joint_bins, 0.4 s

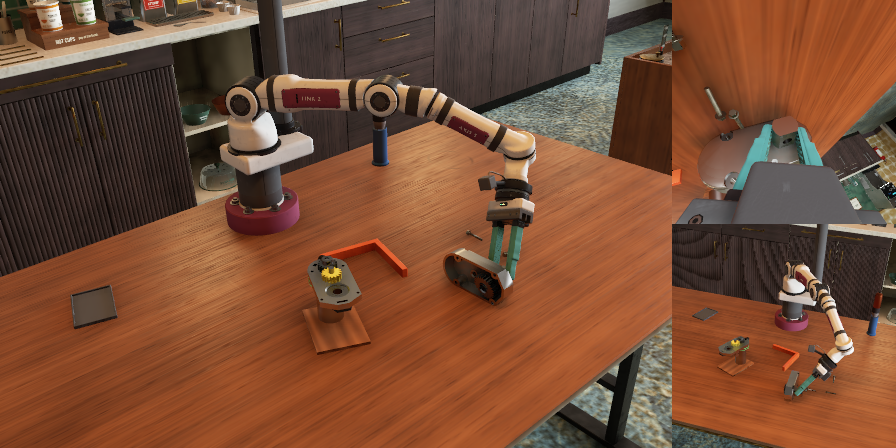R joints -33 80 35 -70 86 -59, 560 173 40, 35 -56 -75, 91 4 40, 30. Camera 1208 -676 737, -70 52 -49, 61 79 -5

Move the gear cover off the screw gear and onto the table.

131 117 145 137 113 138 1
